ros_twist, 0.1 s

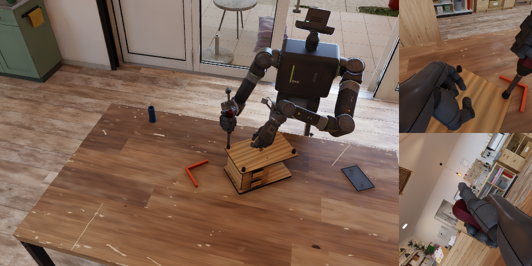R 539 -269 1126, 60 75 28, 76 -65 10, 0, tips 67 96 77, 21 34 81, 5 28 68, -11 27 62, -27 37 72. L 510 -200 992, 1 -57 -82, -100 -1 0, 5, tips 17 -32 106, 18 -62 108, 6 -43 74, -10 -41 66, -21 -39 59. Base. Camera 1603 -136 2065, -70 -20 -69, -27 96 -1

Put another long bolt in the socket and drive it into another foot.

right_twist: {linear: {x: 0.000, y: 0.000, z: 0.000}, angular: {x: 0.00, y: 0.00, z: 0.00}}
right_gripper: {position: 0.000}
right_thumb: {thumb_x: 0.000, thumb_y: 0.000, thumb_z: 0.000}
right_index: {index_x: 0.000, index_y: 0.000, index_z: 0.000}
right_middle: {middle_x: 0.000, middle_y: 0.000, middle_z: 0.000}
right_ring: {ring_x: 0.000, ring_y: 0.000, ring_z: 0.000}
right_little: {little_x: 0.000, little_y: 0.000, little_z: 0.000}
left_twist: {linear: {x: 0.000, y: 0.000, z: 0.000}, angular: {x: 0.00, y: 0.00, z: 0.00}}
left_gripper: {position: 0.006}
left_thumb: {thumb_x: 0.000, thumb_y: 0.000, thumb_z: 0.000}
left_index: {index_x: 0.000, index_y: 0.000, index_z: 0.000}
left_middle: {middle_x: 0.000, middle_y: 0.000, middle_z: 0.000}
left_ring: {ring_x: 0.000, ring_y: 0.000, ring_z: 0.000}
left_little: {little_x: 0.000, little_y: 0.000, little_z: 0.000}
cmd_vel: {linear: {x: 0.000, y: 0.000}, angular: {z: 0.00}}
